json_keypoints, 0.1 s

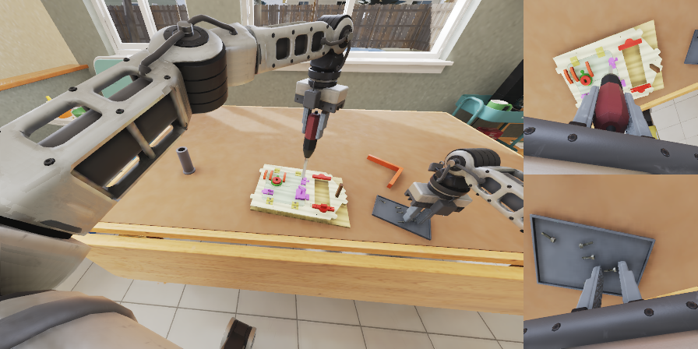R 550 -297 16, 0 0 -100, 16 -99 0, 23. L 582 43 223, 1 -1 -100, -42 -91 1, 34. Base. Head 20 42. Camera 119 28 458, 70 25 -67, 34 -94 0
{"right": {"points": [549.8, -296.4, 136.3, 546.0, -275.3, 16.3, 553.1, -317.8, 16.4]}, "left": {"points": [580.9, 44.7, 342.6, 570.6, 18.8, 222.8, 593.4, 68.0, 222.4]}, "base": [0.0, 0.0, 0.000], "head": [0.342, 0.732]}

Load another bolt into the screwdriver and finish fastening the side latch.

{"right": {"points": [549.8, -296.4, 150.1, 546.5, -273.7, 30.1, 552.7, -319.4, 30.1]}, "left": {"points": [580.4, 44.8, 344.3, 577.2, 34.2, 224.3, 585.8, 52.7, 224.2]}, "base": [0.0, 0.1, 0.000]}
